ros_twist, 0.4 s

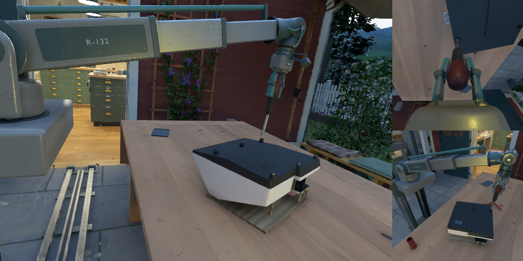R 833 137 1096, -10 1 -100, -96 -28 9, 33. Base. Camera 261 -583 1163, 35 90 -26, 94 -33 10

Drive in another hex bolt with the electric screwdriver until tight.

twist: {linear: {x: 0.005, y: -0.002, z: -0.011}, angular: {x: 0.00, y: 0.02, z: 0.00}}
gripper: {position: 0.015}
cmd_vel: {linear: {x: 0.000, y: 0.000}, angular: {z: 0.000}}
